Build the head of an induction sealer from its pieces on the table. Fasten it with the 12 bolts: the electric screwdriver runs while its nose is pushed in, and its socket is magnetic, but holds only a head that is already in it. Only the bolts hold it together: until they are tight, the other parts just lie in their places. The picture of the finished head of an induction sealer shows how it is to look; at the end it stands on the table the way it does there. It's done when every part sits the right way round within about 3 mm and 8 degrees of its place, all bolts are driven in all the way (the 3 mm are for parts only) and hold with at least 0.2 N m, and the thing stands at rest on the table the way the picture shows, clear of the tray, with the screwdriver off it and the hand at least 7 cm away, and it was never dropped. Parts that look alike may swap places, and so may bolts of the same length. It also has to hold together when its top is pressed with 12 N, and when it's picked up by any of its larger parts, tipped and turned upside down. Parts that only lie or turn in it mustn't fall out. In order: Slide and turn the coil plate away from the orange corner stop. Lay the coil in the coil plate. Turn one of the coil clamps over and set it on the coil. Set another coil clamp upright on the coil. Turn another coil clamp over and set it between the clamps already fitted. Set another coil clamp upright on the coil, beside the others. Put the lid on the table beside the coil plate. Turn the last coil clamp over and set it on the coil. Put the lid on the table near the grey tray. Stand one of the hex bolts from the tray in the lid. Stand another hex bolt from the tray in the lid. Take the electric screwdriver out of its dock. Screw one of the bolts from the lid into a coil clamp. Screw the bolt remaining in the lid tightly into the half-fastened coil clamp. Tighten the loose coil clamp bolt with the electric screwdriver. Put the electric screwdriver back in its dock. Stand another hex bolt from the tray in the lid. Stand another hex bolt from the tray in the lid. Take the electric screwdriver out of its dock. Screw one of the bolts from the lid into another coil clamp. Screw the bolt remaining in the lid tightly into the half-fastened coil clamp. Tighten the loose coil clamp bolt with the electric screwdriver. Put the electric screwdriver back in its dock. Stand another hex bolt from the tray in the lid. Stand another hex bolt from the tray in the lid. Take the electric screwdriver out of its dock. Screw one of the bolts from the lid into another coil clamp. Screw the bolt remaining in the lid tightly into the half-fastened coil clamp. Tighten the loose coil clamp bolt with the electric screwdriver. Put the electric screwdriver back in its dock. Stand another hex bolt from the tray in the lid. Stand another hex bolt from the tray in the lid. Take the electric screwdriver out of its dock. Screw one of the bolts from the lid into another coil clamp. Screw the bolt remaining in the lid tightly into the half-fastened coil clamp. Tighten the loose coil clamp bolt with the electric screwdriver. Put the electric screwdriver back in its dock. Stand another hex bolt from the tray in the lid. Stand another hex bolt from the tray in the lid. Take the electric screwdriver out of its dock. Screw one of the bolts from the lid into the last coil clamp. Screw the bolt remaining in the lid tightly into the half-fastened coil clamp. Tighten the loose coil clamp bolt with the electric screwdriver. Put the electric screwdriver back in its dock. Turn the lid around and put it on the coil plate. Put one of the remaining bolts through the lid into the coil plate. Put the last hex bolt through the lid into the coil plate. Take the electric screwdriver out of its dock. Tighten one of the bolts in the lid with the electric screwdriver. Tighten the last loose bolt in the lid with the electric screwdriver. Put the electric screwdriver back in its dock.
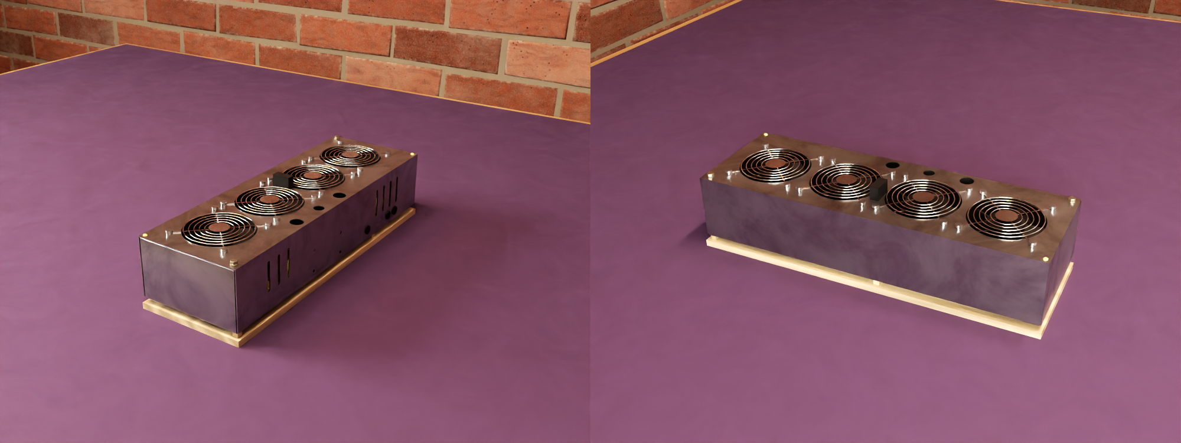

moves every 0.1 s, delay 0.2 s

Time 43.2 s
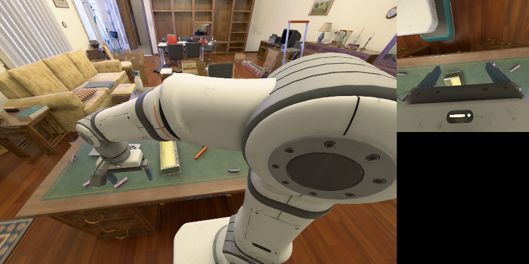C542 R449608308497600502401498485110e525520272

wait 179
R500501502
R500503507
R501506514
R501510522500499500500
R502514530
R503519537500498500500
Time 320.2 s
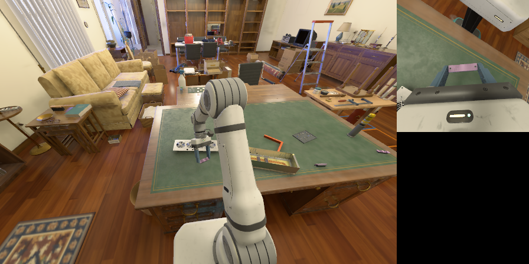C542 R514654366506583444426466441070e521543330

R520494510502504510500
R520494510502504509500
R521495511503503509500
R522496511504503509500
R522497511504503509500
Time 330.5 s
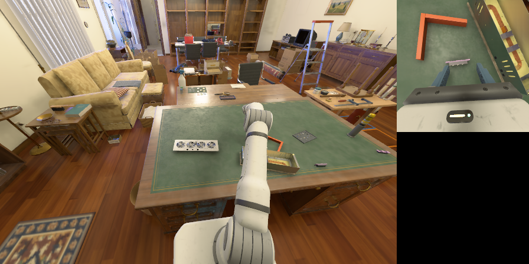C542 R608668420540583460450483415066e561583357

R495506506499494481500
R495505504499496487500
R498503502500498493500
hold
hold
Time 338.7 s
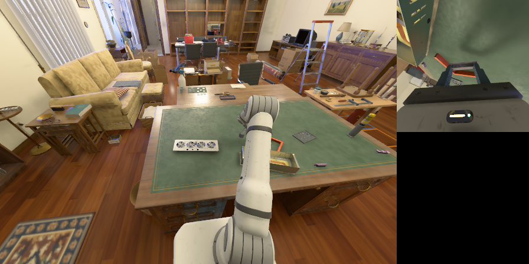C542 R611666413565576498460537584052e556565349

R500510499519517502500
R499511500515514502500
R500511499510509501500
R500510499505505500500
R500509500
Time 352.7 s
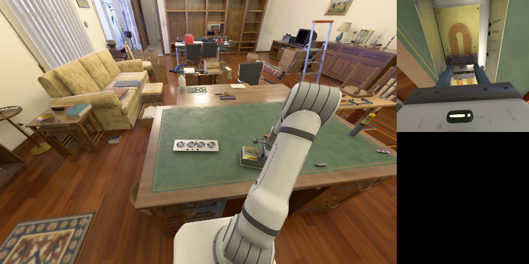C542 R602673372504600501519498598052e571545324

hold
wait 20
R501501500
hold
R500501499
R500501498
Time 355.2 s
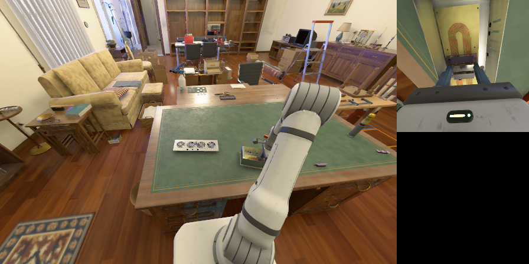C542 R602673372504600501519498598052e571545324

hold
hold
hold
R500500501
hold
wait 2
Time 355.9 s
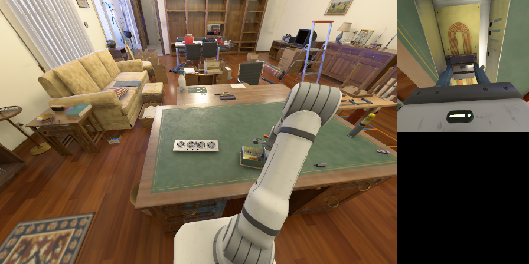C542 R602673372504600501519498598052e571545324

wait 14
R500501500
hold
hold
R500501501
R500501500
R499501498
R499501497
hold
hold
R500501500
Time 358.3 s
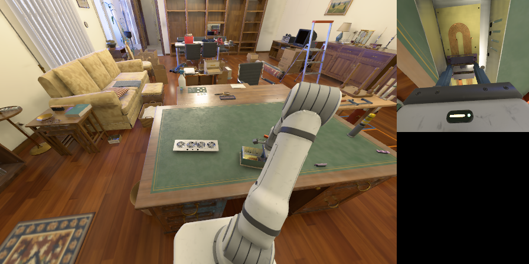C542 R602673371504600501519498598052e571544324

R501501501
hold
R500501501
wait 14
R500501500500500500515
R500501500500500500507
hold
hold
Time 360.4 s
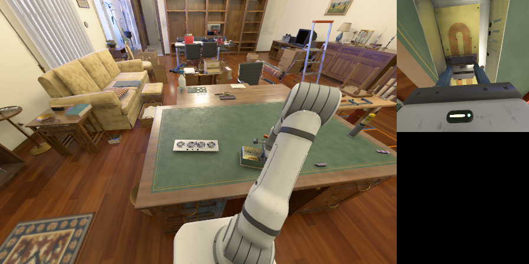C542 R602673372504600501519498598052e571545324

hold
hold
hold
hold
hold
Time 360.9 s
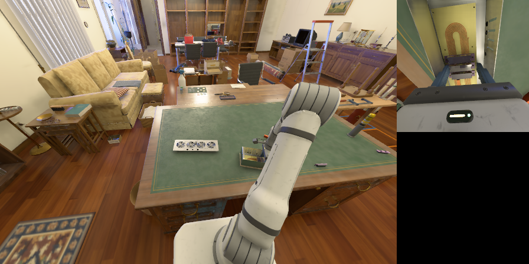C542 R602673372504600501519499598059e571545324

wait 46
R500499500
R500498500
R500497500
R501496501
R501494501
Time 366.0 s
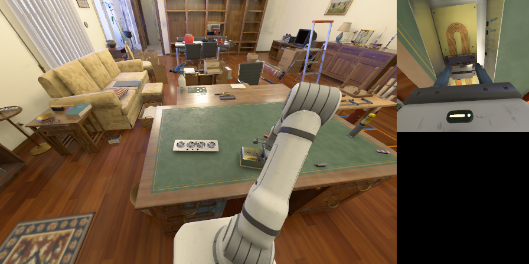C542 R602672372504600501519498598059e571544324

R500490501
R499485502
R500481503
R501477503
R504475502500501501500
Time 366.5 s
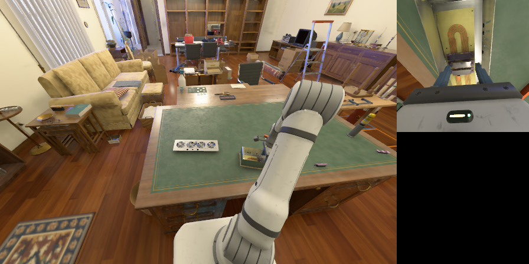C542 R602667373504600501519498598059e569542322

R508474500501504501500
R515475499503508503500
R523477496506513505500
R532481493508517507515
R540485491509521509500
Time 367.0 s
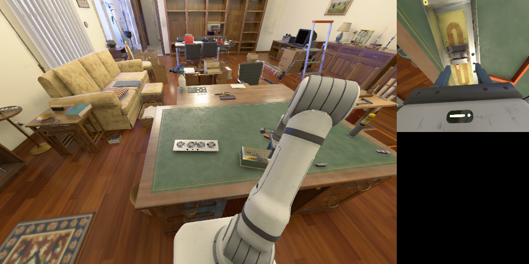C542 R608653373500600506530495595059e569537314

R544490491510522510500
R547495491511523510500
R548499491511522511500
R549501491512521511500
R550505491512521510500
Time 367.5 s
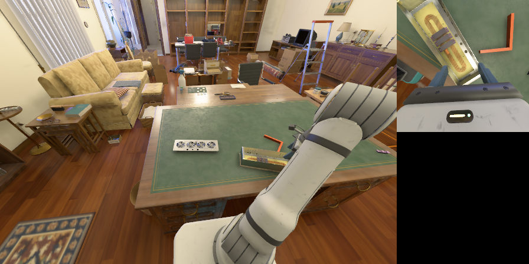C542 R631648368487595527567488573074e583540306

R550507492513520510500
R550509493513519509500
R550510491513518508500
R549511490514517508500
R548514491514516507500
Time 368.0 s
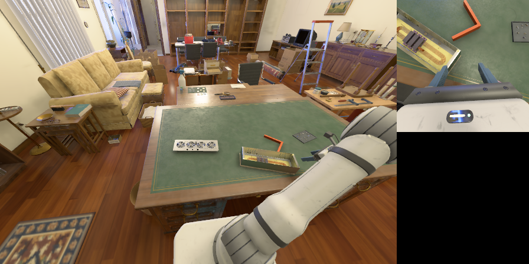C542 R655651365485585551589489544074e598549302

R547519492514516506500
R545522492513515506500
R541524493512513505500
R534523494510510504500
R524519495508508502500
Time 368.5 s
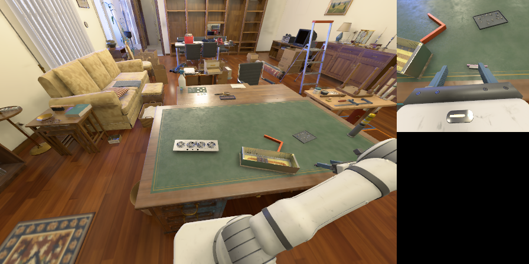C542 R683662360494566575599495512074e619571294

R516514496505506501500
R509508498503503501500
R503503500501501500500
hold
hold
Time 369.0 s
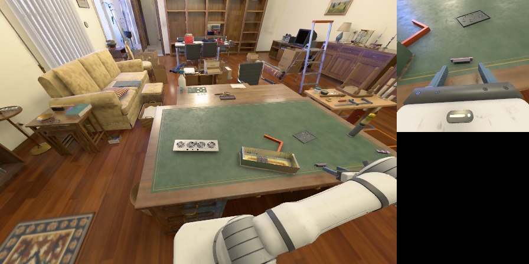C542 R691669359499558581600497504074e624580292

R500500500
hold
hold
R500500500
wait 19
R500500500500500500494
R499502502
R499504504500500500493
R498508509
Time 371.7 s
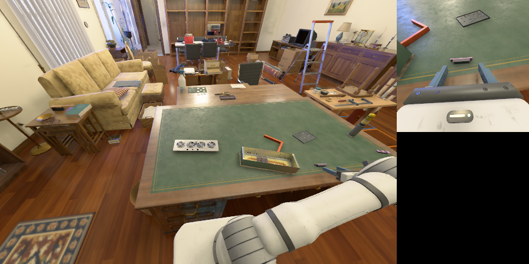C542 R691669359499559581600497503073e624580292

R497512515500501500500
R496513517
R498511514
R499507510
R499504506
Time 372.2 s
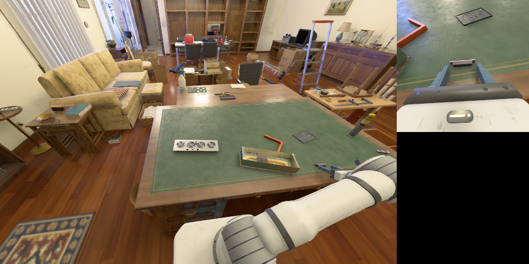C542 R690674365500559581600497503066e625584296

R500502503
hold
hold
R500500500500500500494
hold
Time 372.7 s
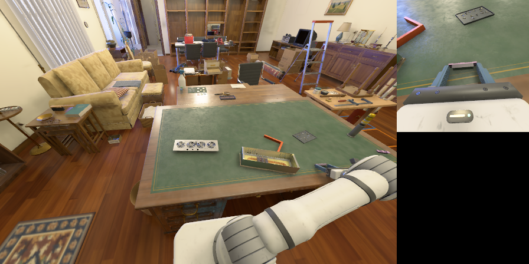C542 R689676368500559581600497503066e625585297

hold
R500499500500500500494
R500499500500500500494
R500500500500500500494
R500500500500500500494
hold
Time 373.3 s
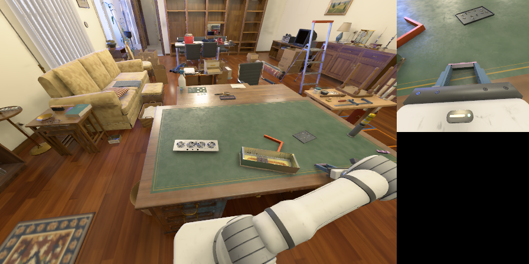C542 R689676368500559581600497503052e625585298

hold
R500500500500500500494
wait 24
R500498499
R499496499
R498490501499499500500
R495483504498497499500
R489476507495495498500
R483471509492492497500
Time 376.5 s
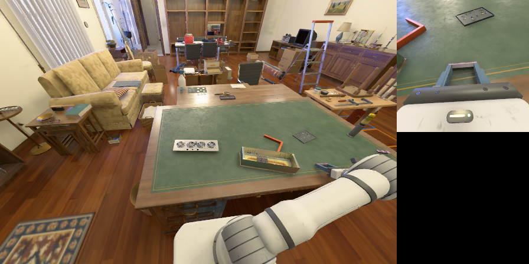C542 R689674368499559581600497503052e624583297

R476470512489489495500
R469471513486487493500
R464474516483485491500
R463478517482484491500
R464483518481484490500
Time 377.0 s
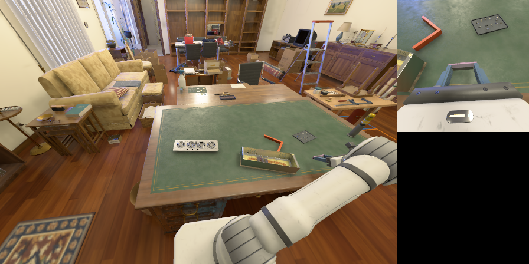C542 R678659373492572569598491520052e615569302

R464487517481485488500
R464490517481485487500
R464494518481485487500
R465497519482484486500
R466498519483484485500
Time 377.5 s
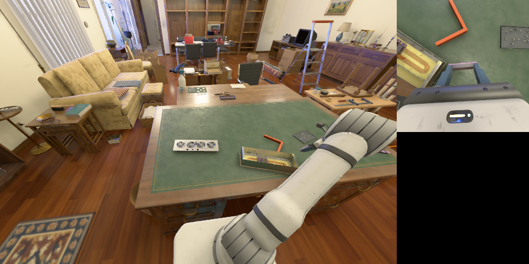C542 R657650382496594534582484554052e595554315

R466500519484484484500
R466502519485483483500
R467504519486483483500
R469506520487483483500
R470509521488482482500
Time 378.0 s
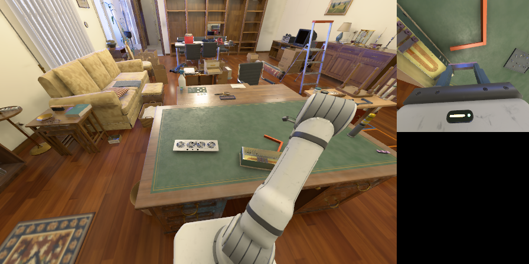C542 R638651392519598507556483581052e579551326

R469512523489481483500
R469517524490481484500
R469522523491482485500
R470526521492482486500
R473528519493483488500
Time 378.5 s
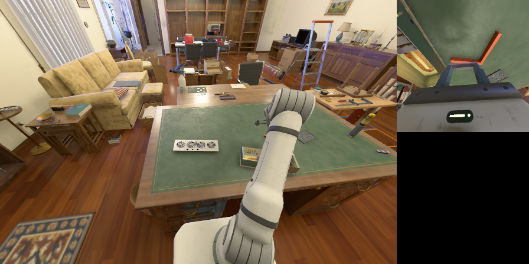C542 R622658404548588499521490597052e565555339

R478529515495486491500
R484527511496490494500
R491521507498494496500
R496514504499497498500
R499509501
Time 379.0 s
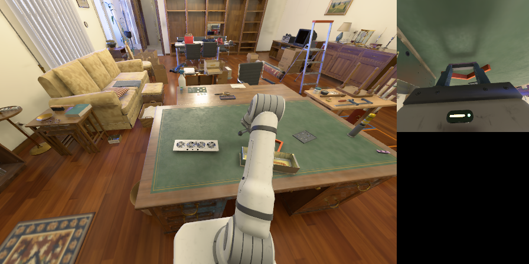C542 R611671411562578504496499600052e558563347

R500505500500499500514
R500503500
hold
hold
hold
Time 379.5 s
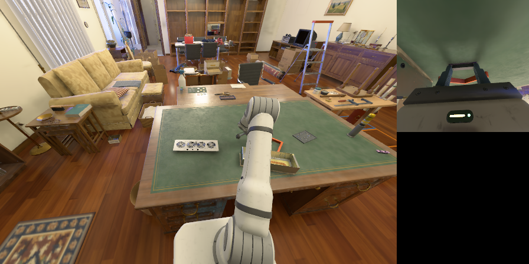C542 R610676413564577505493500600058e557566350

hold
hold
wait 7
R499498500
R498496499
R496493499
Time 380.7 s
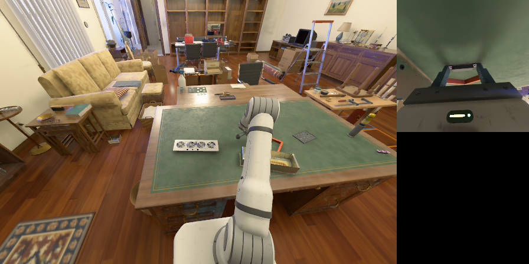C542 R610676413564577505493500600066e557566349

R495489499500500501500
R494488499500500503500
R495489499499501506500
R497492499499501510500
R500496499499500513500
